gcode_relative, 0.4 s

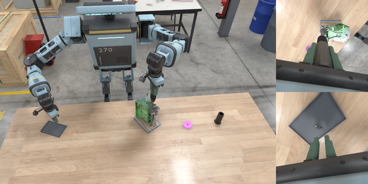R 467 -414 63, 0 1 -100, -77 -64 0, 16. L 564 227 385, 0 0 -100, -94 -34 0, 31. Base. Camera 1338 77 1191, -69 6 -72, 9 100 0

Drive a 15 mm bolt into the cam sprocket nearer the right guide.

T1 G91 G1 X0.2 Y0.0 Z-5.1 A0.0 B0.0 C0.0 S8.7
T2 G91 G1 X-0.5 Y-0.5 Z-1.8 A0.0 B0.0 C0.0 S0.0
